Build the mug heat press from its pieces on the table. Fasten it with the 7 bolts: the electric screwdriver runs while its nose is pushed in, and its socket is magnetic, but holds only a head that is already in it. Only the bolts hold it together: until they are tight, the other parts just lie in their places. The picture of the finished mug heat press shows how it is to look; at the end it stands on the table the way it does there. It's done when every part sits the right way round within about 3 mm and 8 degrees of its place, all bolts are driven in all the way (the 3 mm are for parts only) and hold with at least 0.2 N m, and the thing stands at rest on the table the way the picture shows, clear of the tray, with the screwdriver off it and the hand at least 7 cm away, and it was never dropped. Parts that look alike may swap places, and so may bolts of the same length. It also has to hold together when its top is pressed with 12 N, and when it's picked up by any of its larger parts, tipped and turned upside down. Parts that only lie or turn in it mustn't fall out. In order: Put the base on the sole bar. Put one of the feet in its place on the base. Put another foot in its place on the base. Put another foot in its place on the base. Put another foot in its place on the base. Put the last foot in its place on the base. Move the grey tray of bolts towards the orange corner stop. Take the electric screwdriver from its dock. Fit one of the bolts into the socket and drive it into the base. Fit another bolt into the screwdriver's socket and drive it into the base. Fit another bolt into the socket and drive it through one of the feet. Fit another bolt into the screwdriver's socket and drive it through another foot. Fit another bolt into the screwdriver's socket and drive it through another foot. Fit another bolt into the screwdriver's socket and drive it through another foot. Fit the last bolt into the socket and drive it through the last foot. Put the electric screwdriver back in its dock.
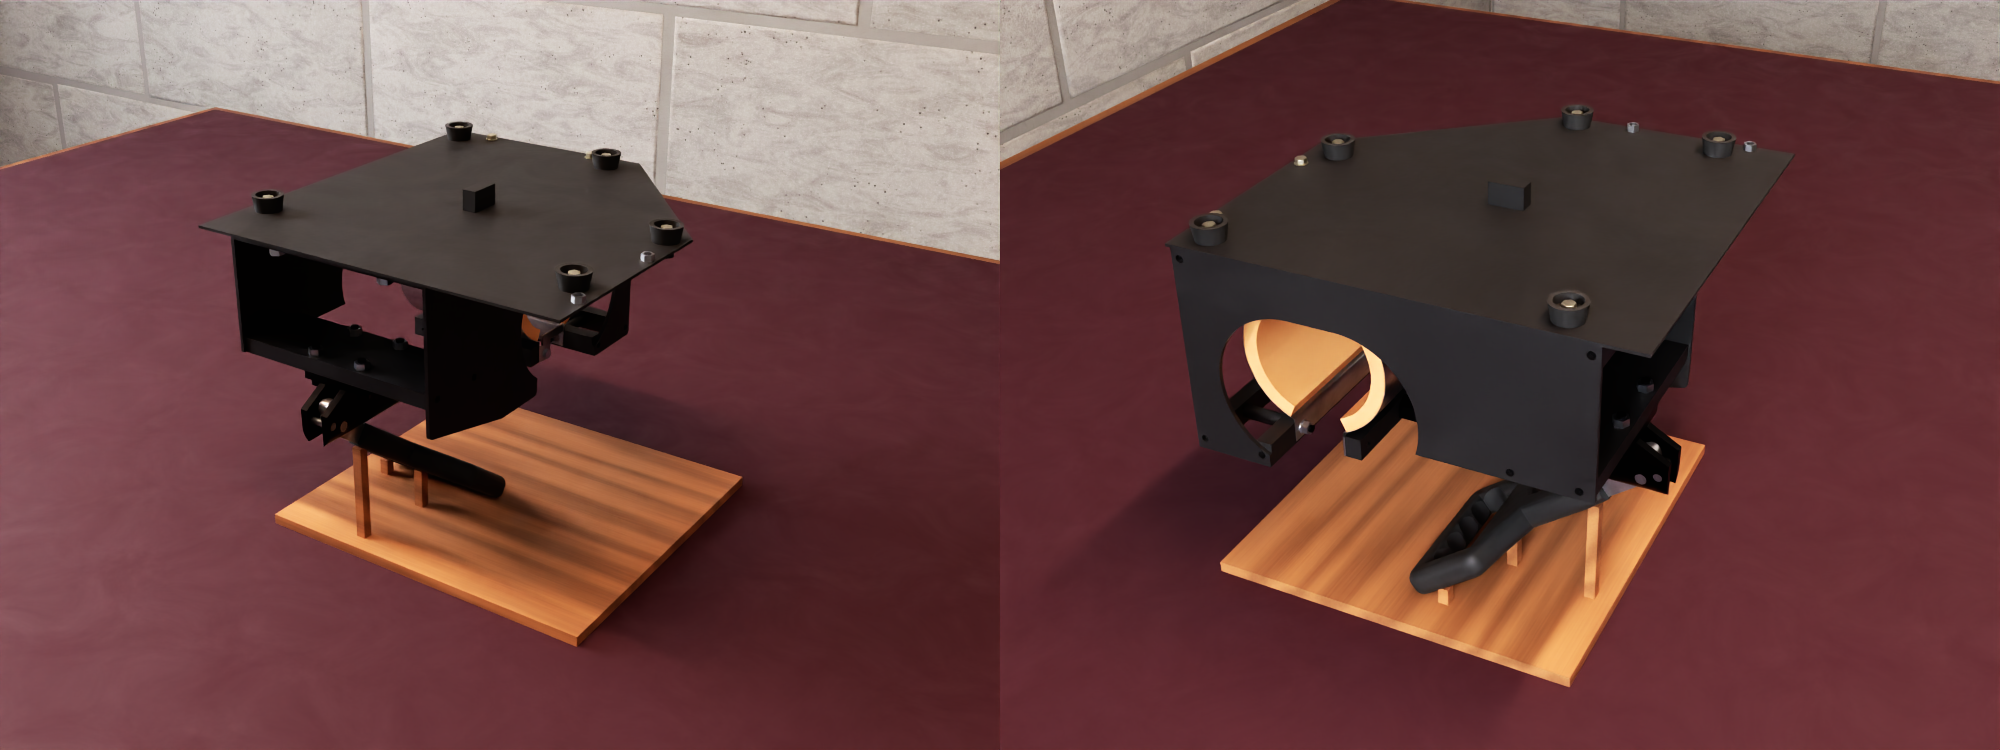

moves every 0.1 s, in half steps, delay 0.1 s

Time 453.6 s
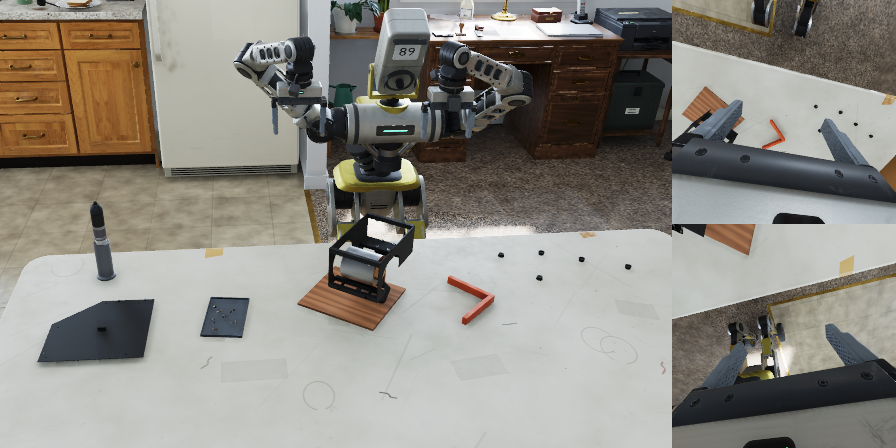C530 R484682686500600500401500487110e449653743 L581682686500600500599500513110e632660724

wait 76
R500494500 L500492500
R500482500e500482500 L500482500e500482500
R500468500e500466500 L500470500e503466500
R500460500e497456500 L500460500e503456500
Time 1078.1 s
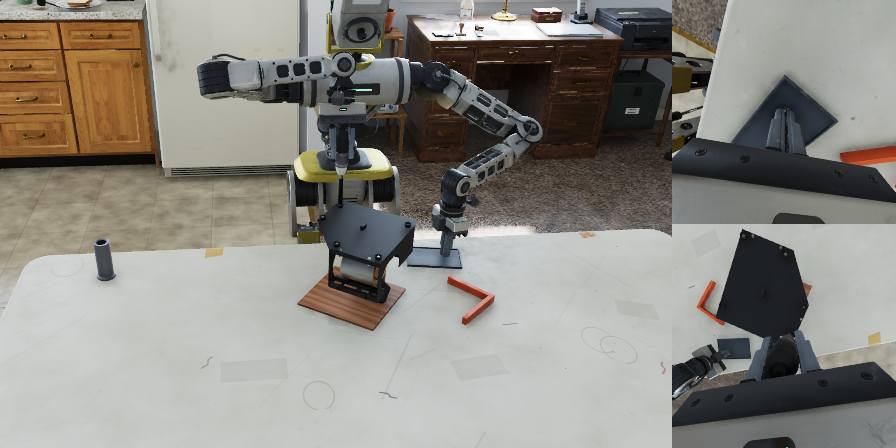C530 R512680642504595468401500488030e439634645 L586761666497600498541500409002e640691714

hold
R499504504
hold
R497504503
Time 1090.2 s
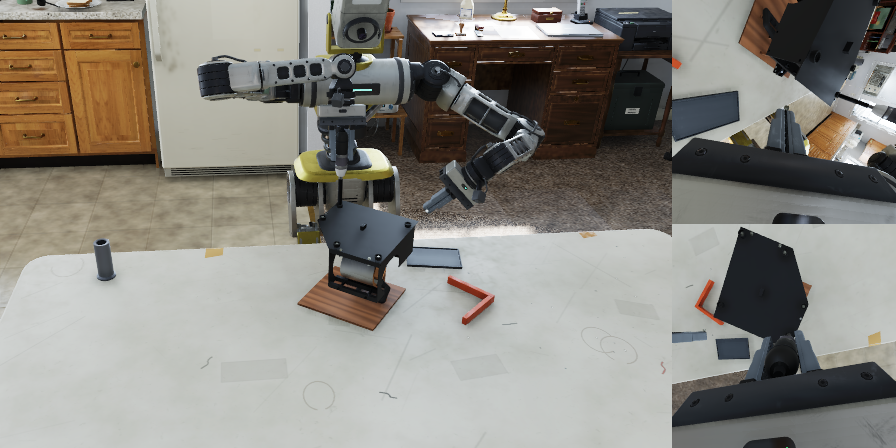C530 R512681642504595468401500488030e440635645 L565711640426567509435426518002e637687700

L474458460435552540500
L471466457431548541500
L469472456428544542500
L468480452427538540500
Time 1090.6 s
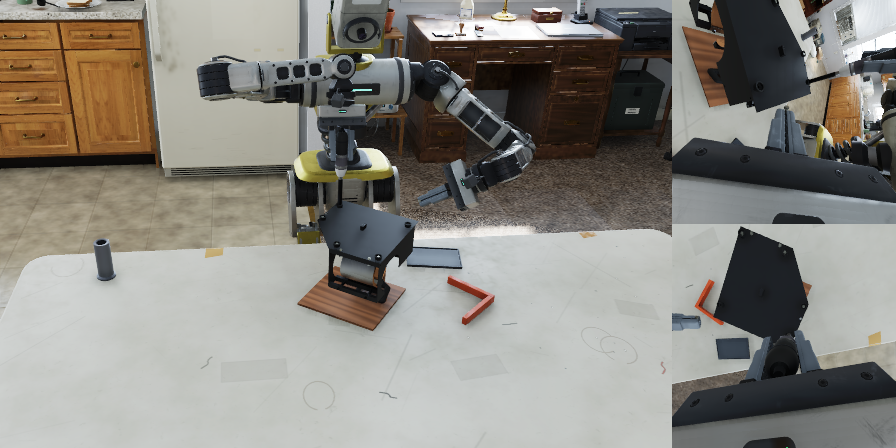C530 R512681642504595468401500488030e439635645 L559703632413548512474435572002e630693693

R500508497 L469490450427534540500
L472498453431528539500
L477506459439520532500
R501508498 L482510469454512524500
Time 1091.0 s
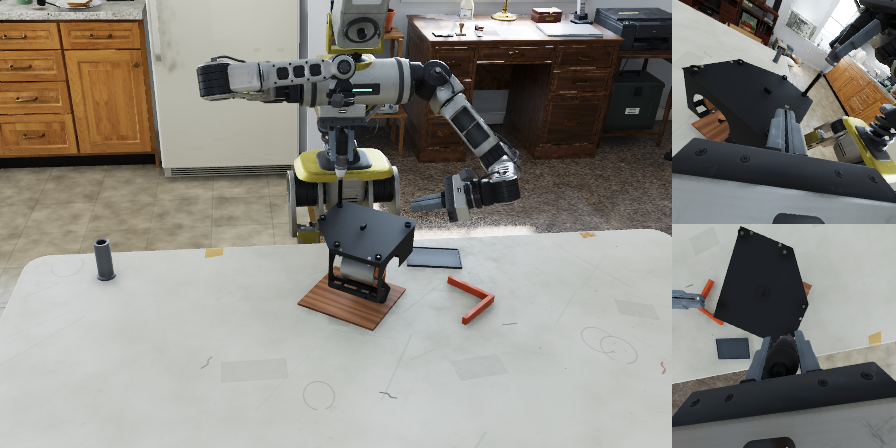C530 R512682642504595468401500488030e439635645 L553701622405527513507478597002e619699685

L485512477469508515500
L490508487481504510500
R500508497
hold
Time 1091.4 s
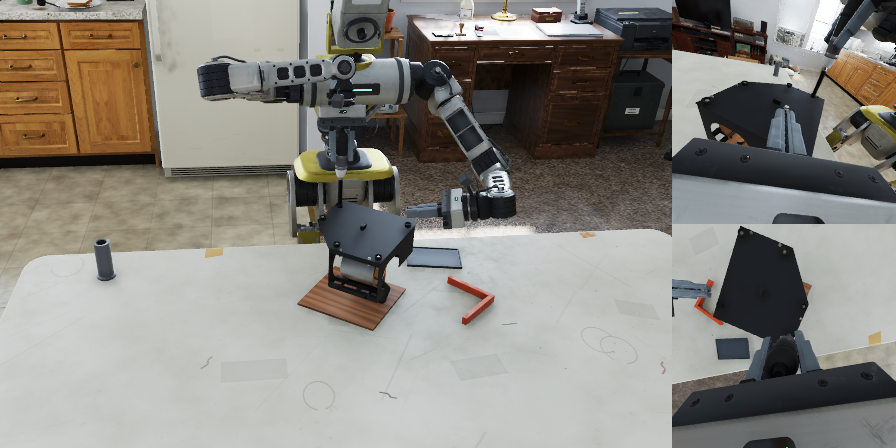C530 R512682642504595468401500488030e440635644 L550702618403520513514500599002e612701681

R503508497 L501500498
hold
hold
hold
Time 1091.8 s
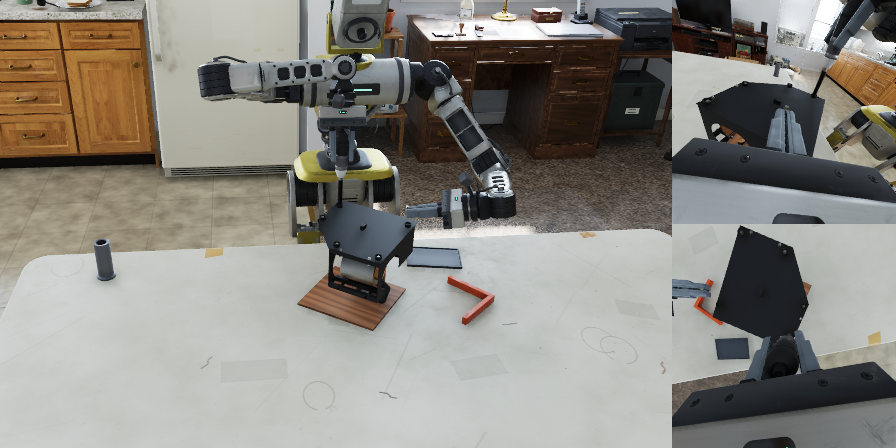C530 R512682642504595468401500488030e440635644 L550702617403520513514500599002e612702681

R500508497
hold
hold
hold
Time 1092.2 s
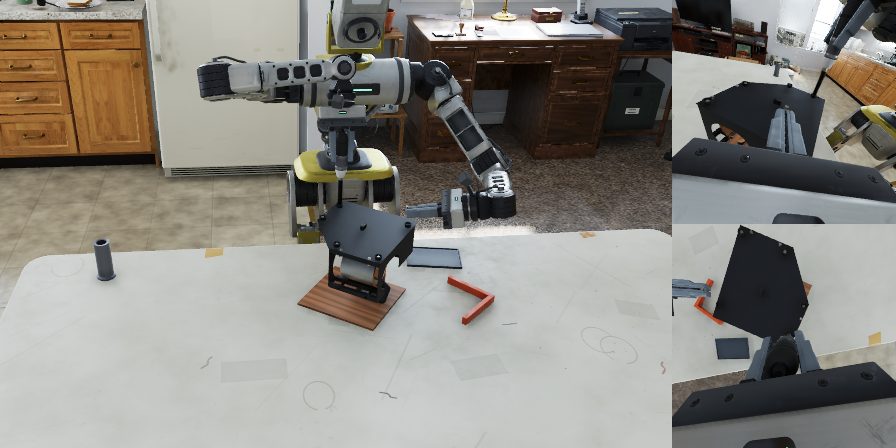C530 R512682642504595468401500487030e440635644 L550702617403520513514500599002e612701681

hold
hold
R500510497e496498502
hold
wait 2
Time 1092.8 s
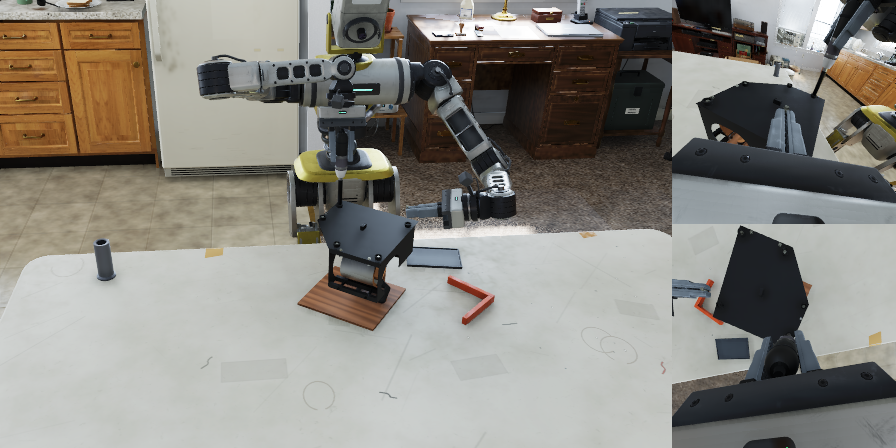C530 R512682642504595468401500487030e439634645 L550702617403520513514500599002e612701681

hold
hold
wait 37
R500502497 L493502499
R500490497 L483504501
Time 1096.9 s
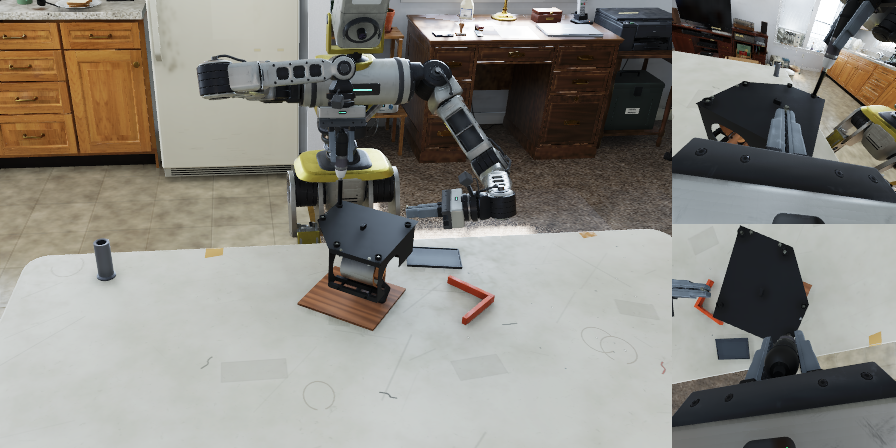C530 R512682642504595468401500488030e439634645 L550702617403520513514500599002e612701681

R501476496 L469504505
R502460494 L457502508
R510452485498504499500 L448498509
R519460474498508499500 L444496508
